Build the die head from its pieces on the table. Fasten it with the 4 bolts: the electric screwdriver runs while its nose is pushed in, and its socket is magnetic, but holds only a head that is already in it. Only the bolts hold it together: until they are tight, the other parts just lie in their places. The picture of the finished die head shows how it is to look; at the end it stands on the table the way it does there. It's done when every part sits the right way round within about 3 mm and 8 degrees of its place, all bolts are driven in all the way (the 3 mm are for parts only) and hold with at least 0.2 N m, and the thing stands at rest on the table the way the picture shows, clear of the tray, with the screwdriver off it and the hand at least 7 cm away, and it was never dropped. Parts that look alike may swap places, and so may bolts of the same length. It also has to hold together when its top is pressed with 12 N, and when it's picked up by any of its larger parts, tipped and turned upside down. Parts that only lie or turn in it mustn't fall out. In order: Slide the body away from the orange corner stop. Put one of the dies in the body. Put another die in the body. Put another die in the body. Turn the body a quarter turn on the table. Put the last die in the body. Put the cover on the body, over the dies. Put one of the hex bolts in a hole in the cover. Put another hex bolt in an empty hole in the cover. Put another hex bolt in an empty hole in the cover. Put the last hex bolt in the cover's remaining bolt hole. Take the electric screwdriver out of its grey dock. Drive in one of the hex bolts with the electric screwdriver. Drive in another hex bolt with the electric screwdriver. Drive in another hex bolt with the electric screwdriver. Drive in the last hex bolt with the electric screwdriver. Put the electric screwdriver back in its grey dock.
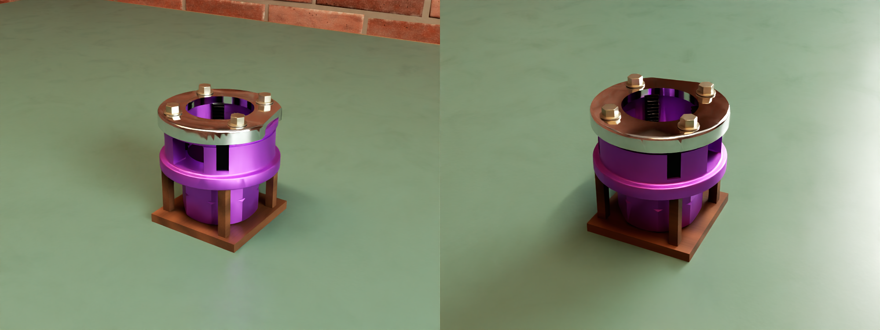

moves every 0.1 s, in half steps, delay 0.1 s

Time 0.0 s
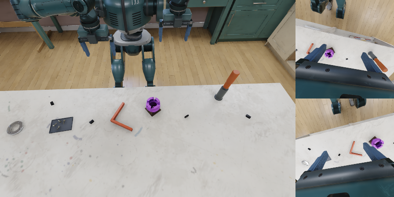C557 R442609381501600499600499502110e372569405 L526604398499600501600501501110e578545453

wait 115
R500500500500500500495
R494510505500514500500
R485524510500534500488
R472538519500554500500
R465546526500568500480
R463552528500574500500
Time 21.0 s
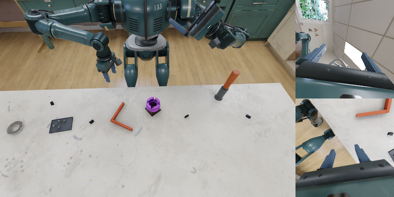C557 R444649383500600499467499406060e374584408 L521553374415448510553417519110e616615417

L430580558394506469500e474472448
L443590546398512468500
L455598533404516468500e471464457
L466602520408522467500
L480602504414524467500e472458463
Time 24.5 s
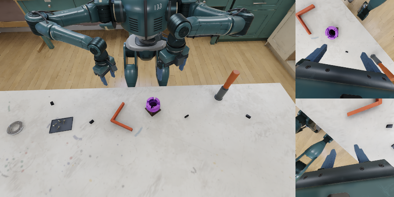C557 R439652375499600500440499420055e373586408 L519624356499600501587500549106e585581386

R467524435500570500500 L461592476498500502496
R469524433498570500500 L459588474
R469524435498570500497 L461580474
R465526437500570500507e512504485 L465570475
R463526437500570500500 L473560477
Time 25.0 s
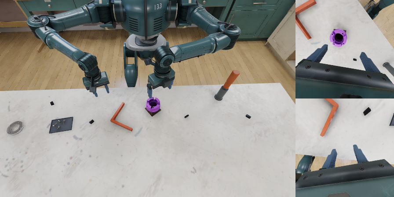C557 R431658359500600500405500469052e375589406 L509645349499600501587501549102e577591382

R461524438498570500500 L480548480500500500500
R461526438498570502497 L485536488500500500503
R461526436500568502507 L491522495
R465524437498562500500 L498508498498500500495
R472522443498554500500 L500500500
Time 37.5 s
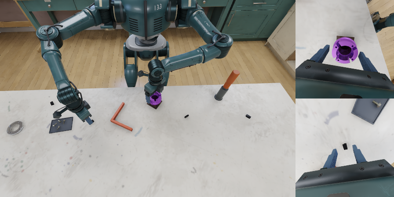C557 R415671329500600501428499569048e385595394 L504667360499600500570500572092e575600381

R495536492513498487486
R497542494511498491500
R500534496
R500518498
R500506500500500500500
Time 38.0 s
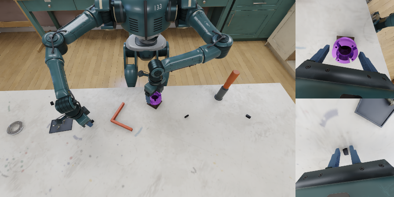C557 R414680328507599508427499569030e389601392 L504667360499600500570500572092e575600381

R500500500
hold
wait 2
R498504500
hold
R498506500
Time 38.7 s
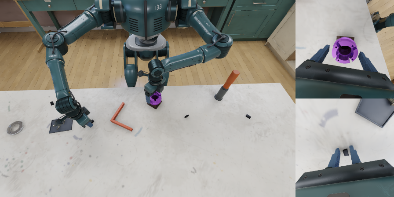C557 R414680328507599508427499569030e389601391 L504667360499600500570500572092e575600381

R500506500
hold
R500504500
R500504500
R500504500
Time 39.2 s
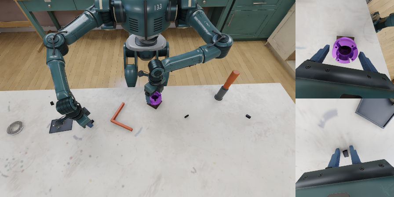C557 R414681328507599508427499569030e390602391 L504666360499600500570500572092e575600381

R500506500
R500500500
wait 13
R500500500500500500470
hold
hold
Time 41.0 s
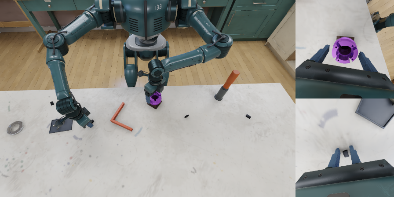C557 R414681328507599508427499569026e390602391 L504667360499600500570500572092e575600381

hold
hold
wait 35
R500486500500496498500 L498486500500498500500
R500460502500490496500 L498462500500492500503
R500434502497480494500 L512442503500484500500
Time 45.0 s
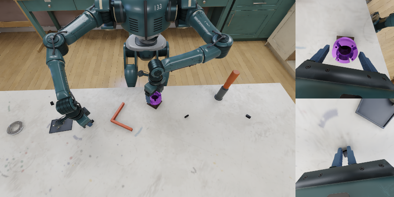C557 R414680328507599508427500568015e389601391 L504665360499600500569500572092e575600381

R502414502497470490500 L539430506500472500492
R519414506495456486500 L563430505500466500500
R541424512492442485500 L579438504500464500491
R560448516490434483500 L583450507500464500500
R572472519488430481500 L583454509502464500496
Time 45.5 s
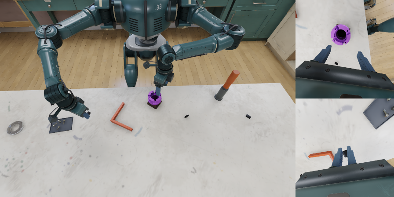C557 R420658330515599507406512532015e384593395 L519647361499600500546501589081e591590388

R581490522486430481500 L583454509502464500500
R583500521482432482500 L583454509500464498496
R583502523480432480500 L585452507500464498500
R581502526480432480500e506508495 L583448505502464500496e552478555
R583500523478432482500 L585448507502464500500
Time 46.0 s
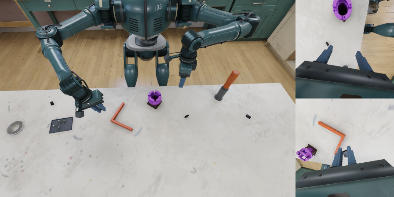C557 R439656335526596506408527472015e385596395 L540635364499600499516501599073e605587399

R583498521476434482500 L585454509500464498496
R585498521476436480500 L583456509500464500500
R585498521473438477500 L579456508500466500497
R585498521471440471500 L571462507500470498500
R581498524468446463500 L559468506502474498500
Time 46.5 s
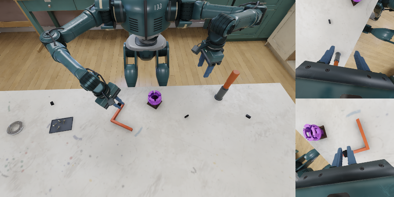C557 R462656341541591505449527418015e388599392 L563622366499600499482501598062e617584415

R579496524469456455500 L547476505502480500500
R577492522470466449500 L536480502500484500500
R568490519472476449500 L524488501500490498500
R556492516477484454500 L510494499500496498503
R544494514482488464500 L502498500500500500500
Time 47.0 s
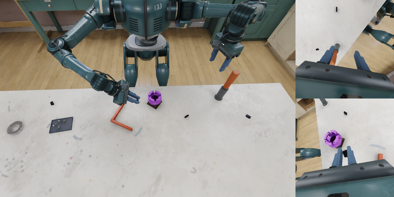C557 R484654347573568502492511401015e387612395 L575616367499600500465500594062e620584422

R535496510485492471500 L500500500500500500496
R523496506490494481500
R508498501495498492500
hold
hold
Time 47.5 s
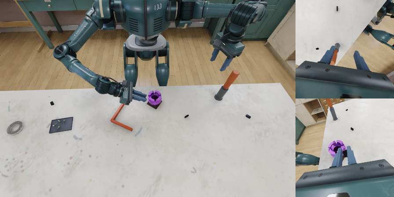C557 R492653349586550500501499400015e388621398 L575615367500600500465500594060e620584422

hold
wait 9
R502500502
R521502508500500504500e509490487
R542504514499500508500
R554504518499500510500 L500500500
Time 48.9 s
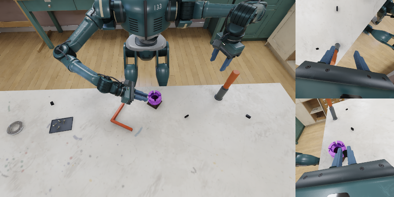C557 R496654350585553500500499400015e390620396 L575615367500600500465500594060e620584422

R556504520499500512500
R548510515
R535516510500500504500
R519514506500500502500
hold
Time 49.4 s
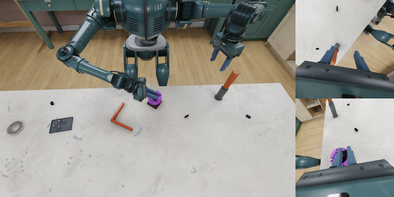C557 R507656354581558500501499400015e396618390 L575615367500600500465500594060e620584422

hold
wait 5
R502500498
R502502496
R502502496
R502504498498498500500
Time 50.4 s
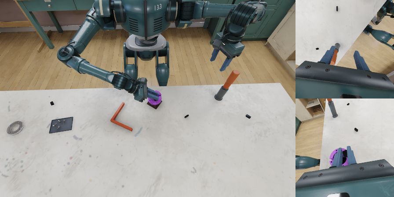C557 R508657353581558500501499400015e398618390 L575615367500600500465500594060e620584422

R502504500
R500504500498500498500
R500502500497500492500
R500500502497498488500
R498498500498498484500
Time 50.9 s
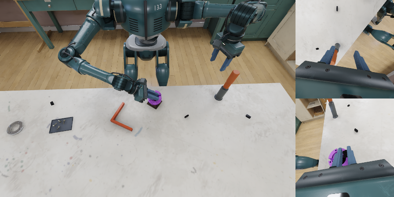C557 R508658353583555500502497400015e397620391 L575615367500600500465500594060e620584422

R498498500498498480500
R498498500497500476500
R496498502497500474500
R496498500499498472500
R496500498499498472500
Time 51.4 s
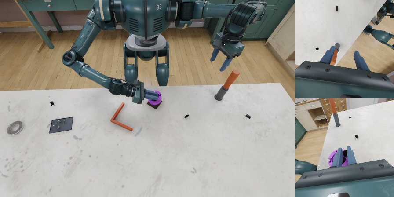C557 R507657354593537500502494400015e395630397 L575615367500600500465500594060e620584422

R494502501497500472500
R494504501497500476500
R496504500498500480500
R498504498498500484500
R498508498499500488500
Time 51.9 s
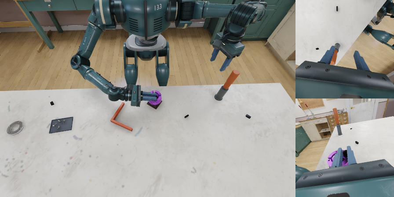C557 R505658353599514500501492400015e398644407 L575615367500600500465500594060e620584422

R498510500501500494500
R500508502502500498500
R500506502500500498500
R500506500
R500506500
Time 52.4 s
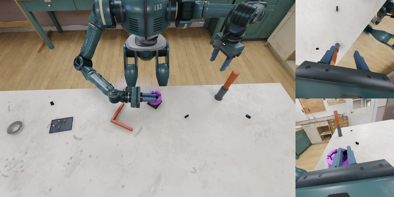C557 R505660353599511500501492400015e399646408 L575615367500600500465500594060e620584422

R500504502
hold
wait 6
R500500498
hold
hold
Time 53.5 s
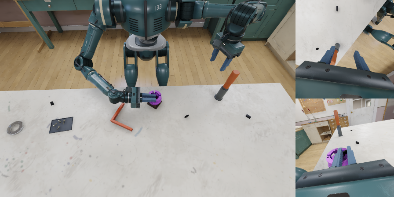C557 R505661354599511500501492400015e399647409 L575615367500600500465500594060e620584422

hold
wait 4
R500502500500500500514
R500502500500500500506
hold
hold
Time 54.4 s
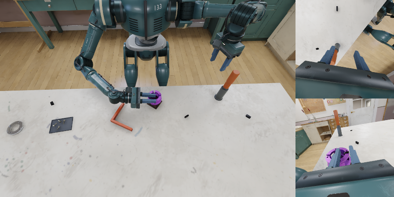C557 R505661353599511500501492400022e400647409 L575615367500600500465500594060e620584422

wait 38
R500496500 L500502498500498500500
R500476500503500506500 L495510494500484500500
R496456500505502512506 L491522489500464500503e497496494
R470452501508502523500 L486534483500444500500
R438460504512502533500 L484542480500432500494
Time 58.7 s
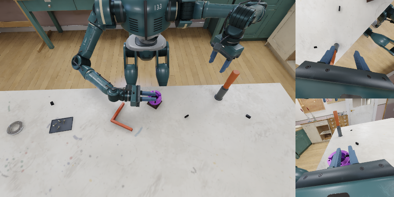C557 R504654354599517499500495400027e394638405 L573619366500600500448500585063e619584420

R416478505513502533500 L484546478500428500500
R404496506511504529503e435432517 L483544476500426500493
R400504504509504525500 L483544476498424500500
R398506505509504525504 L481544476498424500500e488504481
R396506505509504525500 L482546478500424500500
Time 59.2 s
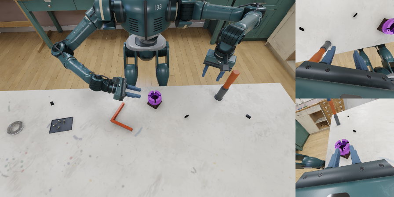C557 R482651355591542499497504400030e379623408 L569630360500600500408500538056e617586415

R396506505509504525503e462454536 L482544480500424500500
R396504505509504525500 L484544480500424500500
R394504505509504525504 L484544478498426500497
R394506505509506525500 L481544476498426500500
R396504503509506525503 L479542476500424500500
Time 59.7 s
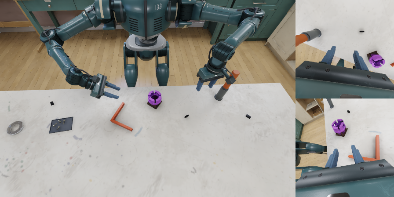C557 R453652356578562499491511401041e368611419 L564642354500600500405500468054e614588410

R398506503507506525500 L481544476500424500500
R400506501507508527503 L481546476500424500500
R398508501509510527500 L482544478500426500500
R396508501511512527500 L484542478498426500497
R396506501511516529500 L484544478498424500500
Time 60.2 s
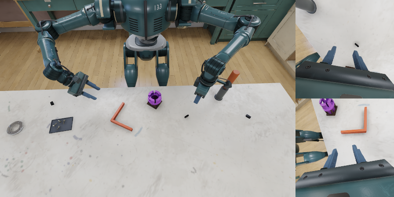C557 R425654357561579499480514403047e363605427 L558654347500600501450501413053e608592403

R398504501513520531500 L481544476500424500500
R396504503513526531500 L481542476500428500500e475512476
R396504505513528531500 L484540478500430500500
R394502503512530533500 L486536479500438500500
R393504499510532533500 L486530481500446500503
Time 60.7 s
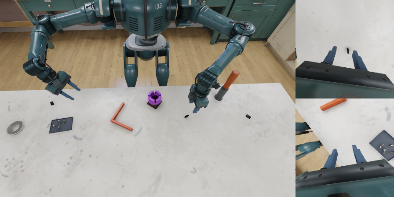C557 R396655358536593500456517412047e362600432 L553666340500600501518501402050e602597396

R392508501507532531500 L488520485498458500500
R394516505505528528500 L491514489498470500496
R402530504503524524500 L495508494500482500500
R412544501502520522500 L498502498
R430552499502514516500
